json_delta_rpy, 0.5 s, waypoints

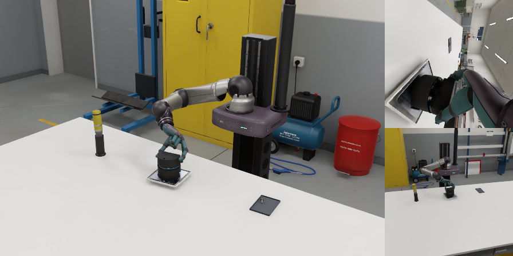R 512 -45 99, 75 20 -63, -22 97 5, 89, tips 15 -8 124, 24 96 125, 6 97 125, -10 43 56, -22 42 51. Base. Camera 1727 956 880, -74 -55 -38, -60 80 1

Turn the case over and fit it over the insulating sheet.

{"arm": {"position": {"x": 0.6, "y": 0.3, "z": -5.1}, "grip": 0.77, "thumb": {"thumb_x": 0.1, "thumb_y": 15.8, "thumb_z": 3.1}, "index": {"index_x": -0.5, "index_y": -11.7, "index_z": 1.0}, "middle": {"middle_x": 0.0, "middle_y": -7.0, "middle_z": 0.0}, "ring": {"ring_x": -0.1, "ring_y": 0.2, "ring_z": -0.2}, "little": {"little_x": 0.5, "little_y": -0.2, "little_z": 0.3}}, "base": {"forward": 0.0, "left": 0.1, "turn_left": 0.0}}
